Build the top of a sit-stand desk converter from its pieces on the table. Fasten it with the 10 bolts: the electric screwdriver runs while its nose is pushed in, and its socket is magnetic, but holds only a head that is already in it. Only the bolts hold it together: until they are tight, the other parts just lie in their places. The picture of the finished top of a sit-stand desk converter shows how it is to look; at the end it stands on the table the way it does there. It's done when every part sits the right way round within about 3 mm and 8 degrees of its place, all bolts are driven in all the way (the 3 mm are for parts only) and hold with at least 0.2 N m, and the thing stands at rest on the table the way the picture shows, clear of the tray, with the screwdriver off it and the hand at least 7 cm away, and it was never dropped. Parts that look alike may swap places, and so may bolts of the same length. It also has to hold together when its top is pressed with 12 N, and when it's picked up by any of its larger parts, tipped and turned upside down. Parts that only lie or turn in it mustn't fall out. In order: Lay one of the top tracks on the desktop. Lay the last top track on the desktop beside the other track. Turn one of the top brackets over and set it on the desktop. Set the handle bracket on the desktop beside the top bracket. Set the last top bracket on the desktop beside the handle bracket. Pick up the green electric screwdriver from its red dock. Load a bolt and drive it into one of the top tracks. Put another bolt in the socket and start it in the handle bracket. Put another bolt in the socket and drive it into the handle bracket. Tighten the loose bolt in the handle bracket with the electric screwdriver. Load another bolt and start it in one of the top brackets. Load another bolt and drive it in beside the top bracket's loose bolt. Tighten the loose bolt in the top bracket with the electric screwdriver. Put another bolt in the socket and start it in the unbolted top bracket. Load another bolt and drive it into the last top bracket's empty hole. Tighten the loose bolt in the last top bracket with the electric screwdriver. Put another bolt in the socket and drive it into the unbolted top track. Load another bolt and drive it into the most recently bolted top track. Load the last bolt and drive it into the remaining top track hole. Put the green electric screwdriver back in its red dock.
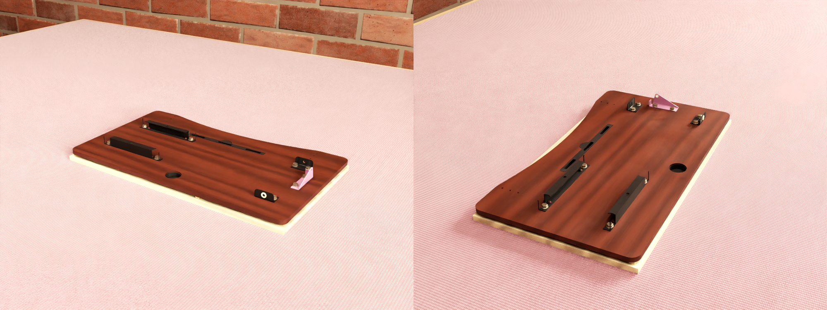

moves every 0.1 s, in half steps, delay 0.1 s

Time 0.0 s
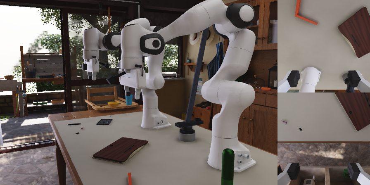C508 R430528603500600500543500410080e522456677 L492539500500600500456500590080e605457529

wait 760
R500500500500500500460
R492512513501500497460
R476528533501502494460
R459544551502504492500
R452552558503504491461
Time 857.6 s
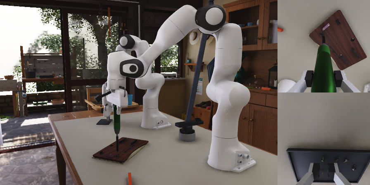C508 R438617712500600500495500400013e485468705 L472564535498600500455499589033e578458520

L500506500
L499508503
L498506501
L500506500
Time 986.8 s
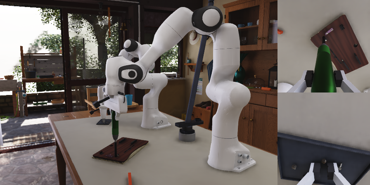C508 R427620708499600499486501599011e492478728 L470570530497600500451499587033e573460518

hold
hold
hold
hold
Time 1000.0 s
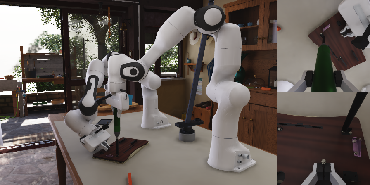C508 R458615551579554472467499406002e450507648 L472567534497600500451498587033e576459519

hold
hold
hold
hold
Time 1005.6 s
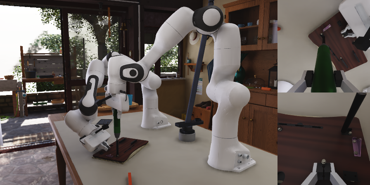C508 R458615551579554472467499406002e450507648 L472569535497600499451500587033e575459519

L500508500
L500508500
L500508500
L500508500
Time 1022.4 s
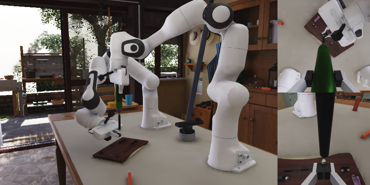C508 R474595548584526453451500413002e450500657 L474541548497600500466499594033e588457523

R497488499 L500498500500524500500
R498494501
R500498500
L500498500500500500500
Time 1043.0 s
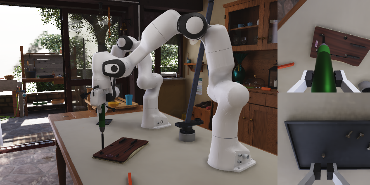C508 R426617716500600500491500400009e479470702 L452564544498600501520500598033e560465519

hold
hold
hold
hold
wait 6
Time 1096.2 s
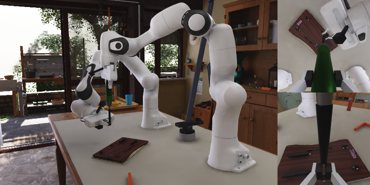C508 R458587571580526445444500417017e453490676 L458537571497600500461499592033e568462525

hold
hold
hold
hold
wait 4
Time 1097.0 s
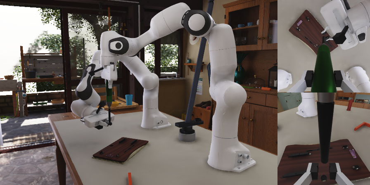C508 R458587571580526445444500417018e453490676 L458537571497600499461500592033e568462525

R495498503
R475492517
R457488536503502501500
R446488557509502503500
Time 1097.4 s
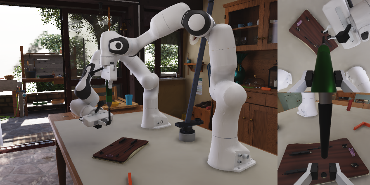C508 R453586575579526445443500418018e454489678 L458537571497600499461500592033e568462525

R451494575516502506500e526468526 L501500497500502500500
R463506589525506510500 L497508488500510500500
R479516595532508512500 L493516476500520500500
R488520594535508513500 L490522463500528500500
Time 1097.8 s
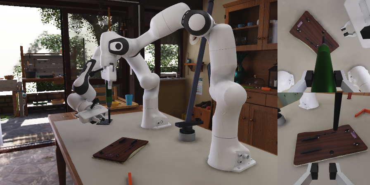C508 R445587593575541448439510421018e462480682 L458539568498600500469500595033e568462524

R489522596535510513500 L490526459500532500500
R491520595533510514500 L489528457500532500500
R489520596534510516500 L489528457500532500500
R489522596534512516500 L489526457500534500500
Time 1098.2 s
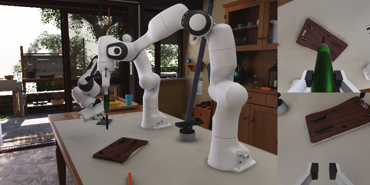C508 R442591613566560454431522431018e473470681 L456545559498600500493499600033e566462522

R488522594533514517500 L489526457500534500500
R488522594533516517500 L489528457500532500500
R488522594533516517500 L487528456500532500500
R489522596531516518500 L489526457500534500500
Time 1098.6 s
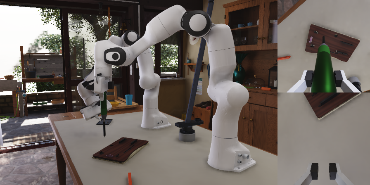C508 R440596633552577463421528446018e483464680 L453551550498600501519499598033e564463520

R489522596529516519500 L489528457498534501500
R490522598529518519500 L490532459498532501500
R490520598529518519500 L490536463500528500500
R489520596528520520500 L495536477501518502500
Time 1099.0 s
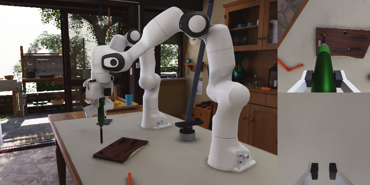C508 R437600654537589474411526463018e490461679 L451559541498600501542499591033e561464518

R488520594526520521500 L497534492
R488522594526520521500 L499520498
R488520594524522522500 L500504500499500498500
R489520596523522523500 L500496500
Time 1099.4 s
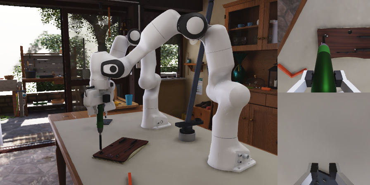C508 R434605674519597485403517482018e492461682 L450563540498600502545500589033e559465517

R488522594523522523500
R488528591520520523500e474514541
R491536578518518520500
R495544547512512514500
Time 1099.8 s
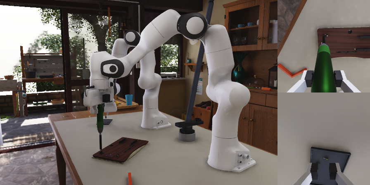C508 R432609692504600496400504497018e489462687 L450564540498600501545500589033e559465517

R498546518 L500498500
R501530504
R500510500
hold
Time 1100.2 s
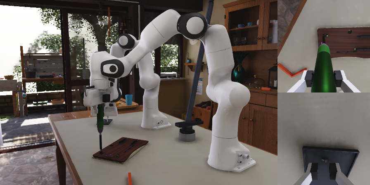C508 R431617696500600499400500500018e479467691 L450564540498600501545500589033e559465517

L500498500
R500500500
hold
hold
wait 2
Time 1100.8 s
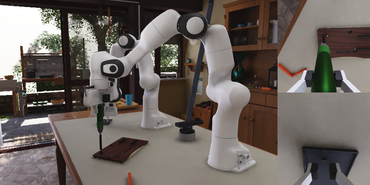C508 R431617696499600500400499500018e479467691 L450564540498600501545500589033e559465517

hold
hold
hold
hold
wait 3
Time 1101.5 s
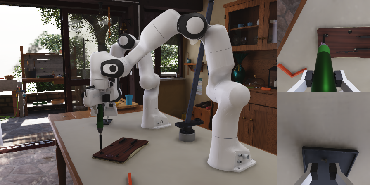C508 R431617696500600500400500500018e479467691 L450564540498600501545500589033e559465517

hold
hold
hold
hold
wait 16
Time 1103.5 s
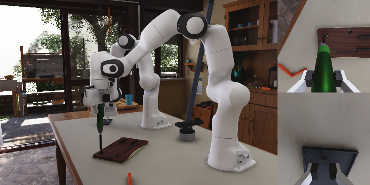C508 R431617696500600500400500500018e479467691 L450564540498600501545500589033e559465517

hold
hold
hold
hold
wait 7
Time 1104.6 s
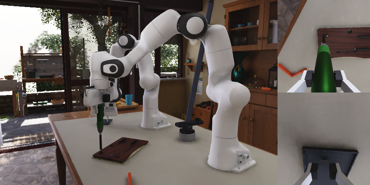C508 R431617696500600500400500500018e479467691 L450564540498600501545500589033e559465517

hold
hold
hold
hold
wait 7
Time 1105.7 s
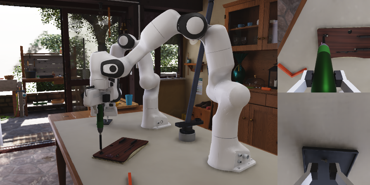C508 R431617696500600500400500500018e479467691 L450564540498600501545500589033e559465517

hold
hold
hold
hold
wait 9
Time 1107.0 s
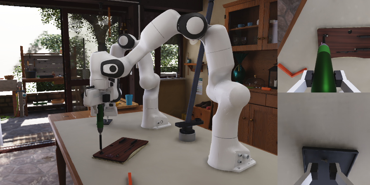C508 R431617696500600500400500500018e479467691 L450564540498600501545500589033e559465517

hold
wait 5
L500500500
L501504497503500501500
L501506497
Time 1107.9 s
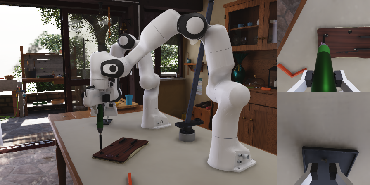C508 R431617696500600500400500500018e479467691 L451564539498600502545499589033e559465517

L501508497
L500506500
L502508499
L500504500
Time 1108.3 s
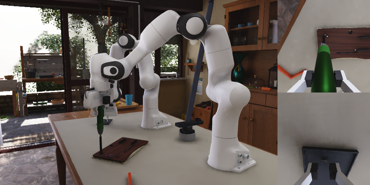C508 R431617696500600500400500500018e479467691 L451566539498600503545499589033e558466517

L500502500
hold
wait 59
L502500499501500502500
L504502499499500503500
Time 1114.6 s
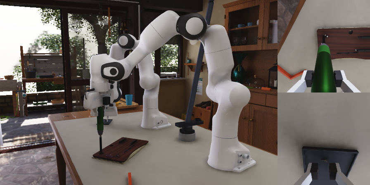C508 R431617696500600500400500500018e479467691 L451567539497600503545499589033e558466517

hold
hold
hold
hold
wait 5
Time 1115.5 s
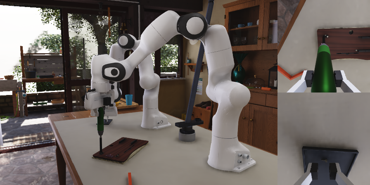C508 R431617696500600500400500500018e479467691 L451567539497600502545499589033e559466517

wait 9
L500500500
L500504500
L500508500
L500508500
hold
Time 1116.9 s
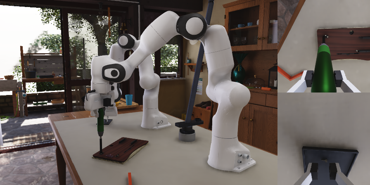C508 R431617696500600500400500500018e479467691 L451569539497600502545499589033e558466517

hold
hold
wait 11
L500502500
L500508500
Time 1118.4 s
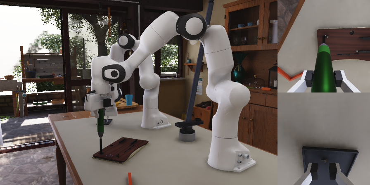C508 R431617696500600500400500500018e479467691 L451569539497600502545499589033e558466517

L500514500
L500514500
hold
L502510499
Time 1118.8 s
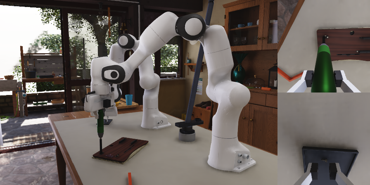C508 R431617696499600500400499500018e479467691 L451570539497600502545499589033e557466517

L502512499
L502512499
hold
L502512499
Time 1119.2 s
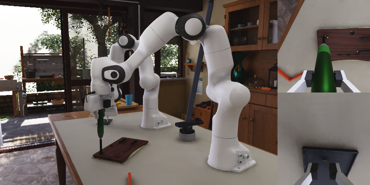C508 R431617696499600500400499500018e479467691 L451570539497600502545499589033e557466517

L502514499
hold
hold
hold
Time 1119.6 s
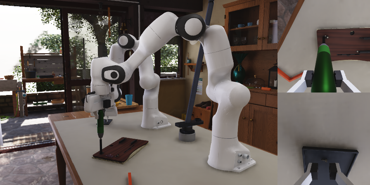C508 R431617696499600500400499500018e479467691 L451570539497600503545499589033e557466517

hold
L502514499
hold
hold
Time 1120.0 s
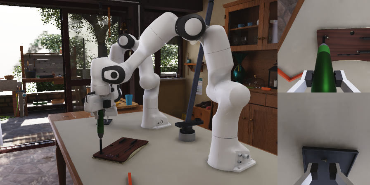C508 R431617696499600500400499500018e479467691 L451570539497600503545499589033e557466517

hold
hold
hold
hold
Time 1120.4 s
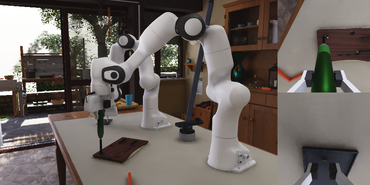C508 R431617696499600500400499500018e479467691 L451570539497600503545499589033e557467517

L502514499
hold
hold
L502512499
